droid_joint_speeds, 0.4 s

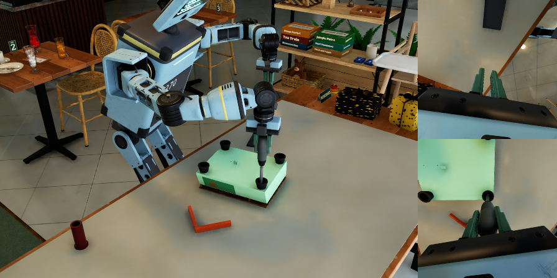R joints 109 35 -76 64 -98 100 -72, 622 -305 252, 0 0 -100, 99 17 -1, 32. L joints 108 60 -81 116 -90 96 -34, 438 289 230, 0 0 -100, -100 0 0, 15. Torso joints 443. Base. Camera 1046 -1544 1060, -39 77 -51, 90 44 -4

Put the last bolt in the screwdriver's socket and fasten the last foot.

[-0.01, 0.00, 0.04, 0.00, -0.02, 0.02, 0.00, 1.00, 0.00, 0.00, 0.00, 0.00, 0.00, 0.00, 0.00, 0.86, -0.001, 0.000, 0.000, 0.000]
